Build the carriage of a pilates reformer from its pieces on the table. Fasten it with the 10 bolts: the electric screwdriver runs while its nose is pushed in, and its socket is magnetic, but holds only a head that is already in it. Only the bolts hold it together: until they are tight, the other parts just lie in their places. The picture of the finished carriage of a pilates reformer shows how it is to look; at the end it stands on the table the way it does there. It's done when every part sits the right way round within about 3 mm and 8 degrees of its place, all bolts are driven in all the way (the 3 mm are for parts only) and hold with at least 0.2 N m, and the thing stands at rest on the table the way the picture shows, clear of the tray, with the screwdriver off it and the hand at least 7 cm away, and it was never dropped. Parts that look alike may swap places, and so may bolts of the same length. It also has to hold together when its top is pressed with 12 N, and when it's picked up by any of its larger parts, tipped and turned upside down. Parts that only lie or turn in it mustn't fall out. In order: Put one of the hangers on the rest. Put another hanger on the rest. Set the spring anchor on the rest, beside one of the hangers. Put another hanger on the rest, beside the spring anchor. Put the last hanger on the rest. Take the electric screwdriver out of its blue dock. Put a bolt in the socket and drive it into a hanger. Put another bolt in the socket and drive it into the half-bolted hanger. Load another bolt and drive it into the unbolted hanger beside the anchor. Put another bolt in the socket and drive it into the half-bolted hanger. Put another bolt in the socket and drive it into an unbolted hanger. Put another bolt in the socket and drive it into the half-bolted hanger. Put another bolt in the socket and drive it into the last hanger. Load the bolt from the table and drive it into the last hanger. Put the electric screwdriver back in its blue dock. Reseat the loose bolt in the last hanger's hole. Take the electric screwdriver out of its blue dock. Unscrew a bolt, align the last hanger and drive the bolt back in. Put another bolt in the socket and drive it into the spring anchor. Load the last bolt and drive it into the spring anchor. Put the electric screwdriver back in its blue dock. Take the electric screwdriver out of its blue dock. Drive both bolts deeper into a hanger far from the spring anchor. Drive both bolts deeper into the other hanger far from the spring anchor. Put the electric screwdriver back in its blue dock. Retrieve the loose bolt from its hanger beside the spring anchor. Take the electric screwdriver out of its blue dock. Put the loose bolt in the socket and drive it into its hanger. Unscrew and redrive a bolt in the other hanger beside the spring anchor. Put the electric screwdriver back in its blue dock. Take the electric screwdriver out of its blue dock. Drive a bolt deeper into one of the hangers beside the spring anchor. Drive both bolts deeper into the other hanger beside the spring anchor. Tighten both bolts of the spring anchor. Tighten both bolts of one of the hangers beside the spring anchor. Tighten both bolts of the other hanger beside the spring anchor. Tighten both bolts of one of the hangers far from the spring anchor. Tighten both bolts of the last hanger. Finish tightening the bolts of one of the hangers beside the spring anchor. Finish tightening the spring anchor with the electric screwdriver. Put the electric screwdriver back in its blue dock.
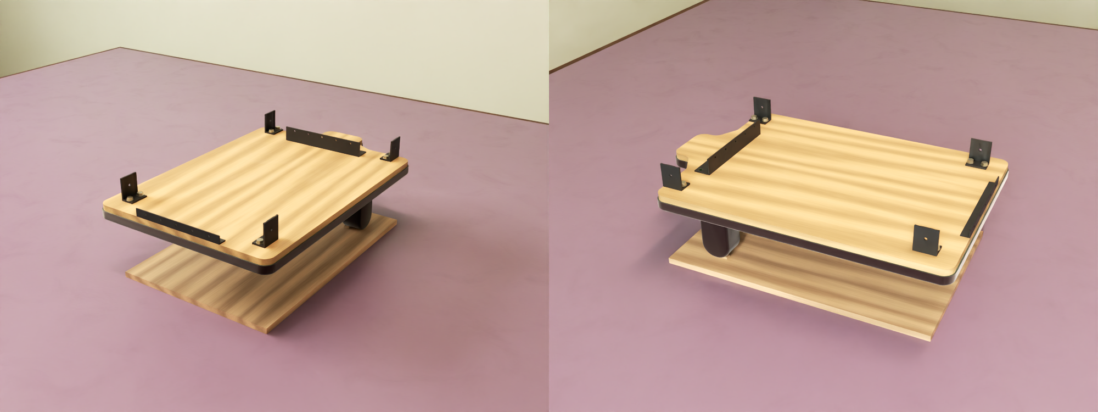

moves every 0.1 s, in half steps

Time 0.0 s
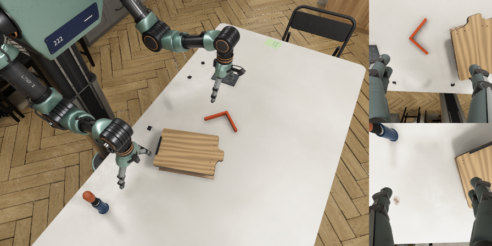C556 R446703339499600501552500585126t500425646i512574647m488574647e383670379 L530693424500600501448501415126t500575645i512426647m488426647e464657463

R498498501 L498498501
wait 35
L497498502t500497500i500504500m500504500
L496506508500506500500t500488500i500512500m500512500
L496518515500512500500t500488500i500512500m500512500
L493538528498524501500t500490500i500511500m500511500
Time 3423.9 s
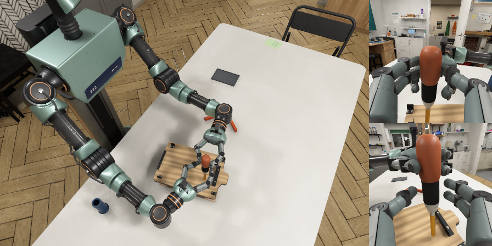C556 R509719345566502575575499434044t500469646i512530647m488530647e407711350 L511708347464497407407500536027t500522644i512478646m488478646e469708451

hold
hold
hold
hold
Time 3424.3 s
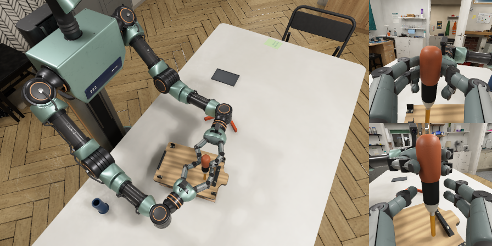C556 R509719345566502575575499434044t500469646i512530647m488530647e407711350 L511708347464497407407500536027t500522644i512478646m488478646e469708451

hold
hold
hold
hold
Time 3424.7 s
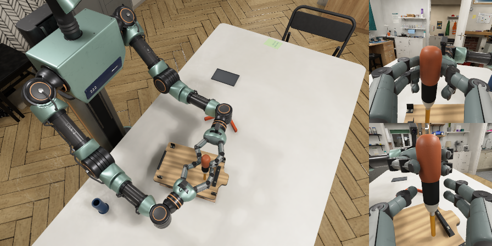C556 R509719345566502575575499434044t500469646i512530647m488530647e407711350 L511708347464497407407500536027t500522644i512478646m488478646e469708451

hold
hold
hold
hold
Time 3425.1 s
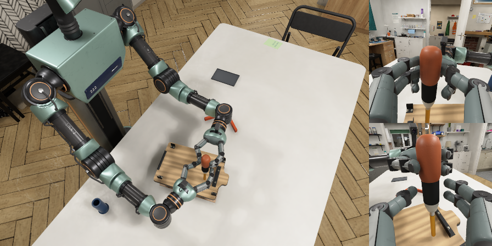C556 R509719345566502575575499434044t500469646i512530647m488530647e407711350 L511708347464497407407500536027t500522644i512478646m488478646e469708451

hold
hold
hold
hold
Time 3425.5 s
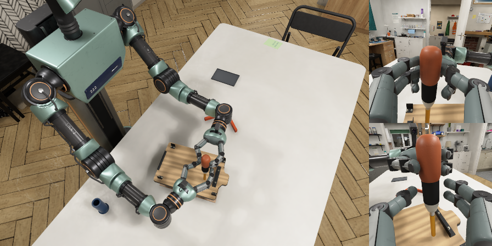C556 R509719345566502575575499434044t500469646i512530647m488530647e407711350 L511708347464497407407500536027t500522644i512478646m488478646e469708451

hold
hold
hold
hold
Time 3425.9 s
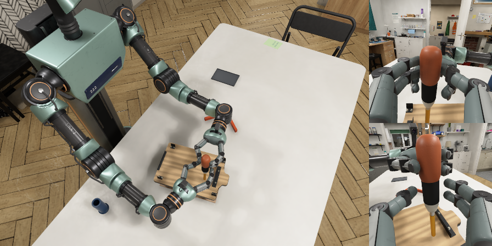C556 R509719345566502575575499434044t500469646i512530647m488530647e407711350 L511708347464497407407500536027t500522644i512478646m488478646e469708451

hold
hold
hold
hold
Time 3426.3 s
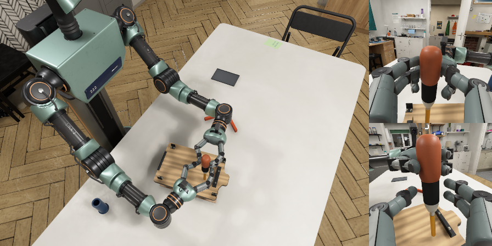C556 R509719345566502575575499434044t500469646i512530647m488530647e407711350 L511708347464497407407500536027t500522644i512478646m488478646e469708451

hold
hold
hold
hold
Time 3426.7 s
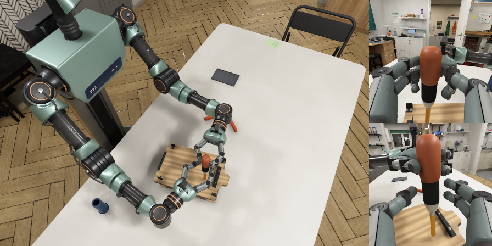C556 R509719345566502575575499434044t500469646i512530647m488530647e407711350 L511708347464497407407500536027t500522644i512478646m488478646e469708451

hold
hold
hold
hold
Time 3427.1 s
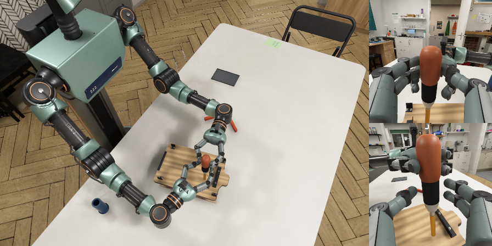C556 R509719345566502575575499434044t500469646i512530647m488530647e407711350 L511708347464497407407500536027t500522644i512478646m488478646e469708451

hold
hold
hold
hold
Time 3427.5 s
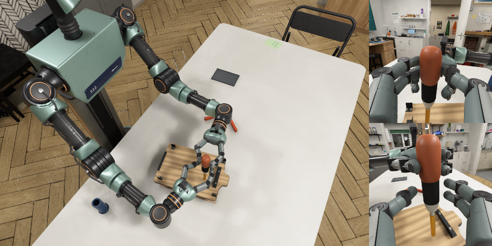C556 R509719345566502575575499434044t500469646i512530647m488530647e407711350 L511708347464497407407500536027t500522644i512478646m488478646e469708451

hold
hold
hold
hold
